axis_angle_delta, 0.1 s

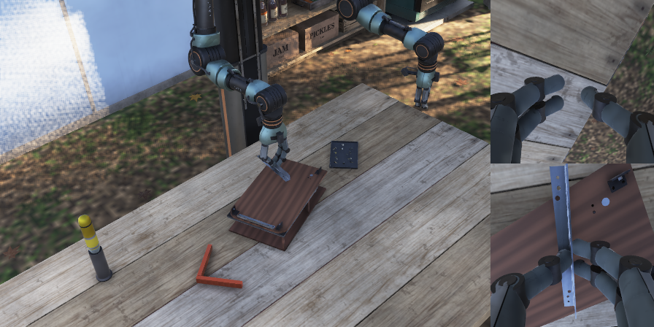R 430 -305 901, -1 0 -100, 10 99 0, 0, tips 0 -7 145, 12 7 146, -12 7 146. L 539 295 892, -5 14 -99, -35 92 15, 16, tips 0 17 146, 12 -16 147, -12 -16 147. Base. Camera 1491 -1175 2012, -63 45 -63, 63 77 -8

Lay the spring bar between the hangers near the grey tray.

right position: -0.6 0.6 -0.2; rotation: 0.00 0.00 1.00 16.5; thumb: 0.0 0.6 -0.3; index: 0.0 -0.4 -0.2; middle: 0.0 -0.5 -0.2
left position: 0.0 0.0 0.0; gripper: 1.6; thumb: 0.0 0.0 0.0; index: 0.0 0.0 0.0; middle: 0.0 0.0 0.0
base: 0.0 0.0 0.0
